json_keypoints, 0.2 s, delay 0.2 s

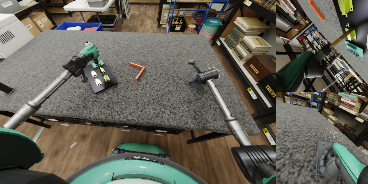R 596 -303 -2, 23 20 -95, 66 -75 0, 0, tips 18 40 105, 19 53 107, 7 45 64, -10 42 57, -22 41 52. L 644 366 176, 81 59 -6, -58 81 11, 0, tips 34 -64 103, 20 -40 66, 6 -38 66, -9 -35 61, -22 -33 58. Base. Camera 135 8 509, 55 7 -83, 10 -99 -2
{"right": {"points": [568.0, -327.3, 111.7, 589.3, -295.4, -2.4, 602.5, -310.4, -2.4], "thumb": [17.8, 39.9, 104.9], "index": [19.1, 53.0, 106.7], "middle": [6.8, 45.0, 64.3], "ring": [-9.9, 42.3, 57.4], "little": [-21.5, 41.1, 52.1]}, "left": {"points": [547.2, 295.8, 183.0, 638.4, 374.1, 176.6, 649.9, 358.0, 174.4], "thumb": [34.4, -64.3, 102.7], "index": [20.1, -39.6, 65.8], "middle": [5.8, -38.4, 65.7], "ring": [-9.3, -34.5, 61.2], "little": [-22.3, -32.8, 58.4]}, "base": [0.0, 0.0, 0.000]}

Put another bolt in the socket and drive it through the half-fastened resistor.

{"right": {"points": [570.1, -327.2, 119.0, 591.3, -295.3, 4.8, 604.5, -310.4, 4.9], "thumb": [17.8, 41.5, 104.4], "index": [19.1, 51.5, 106.2], "middle": [6.8, 45.0, 64.2], "ring": [-10.0, 42.5, 57.3], "little": [-20.8, 40.3, 52.8]}, "left": {"points": [547.9, 294.7, 175.9, 638.9, 373.4, 170.4, 650.5, 357.3, 168.3], "thumb": [34.0, -65.3, 102.0], "index": [21.0, -47.5, 58.6], "middle": [6.1, -46.3, 58.7], "ring": [-10.5, -41.7, 53.6], "little": [-21.6, -39.7, 47.5]}, "base": [0.0, 0.1, 0.000]}
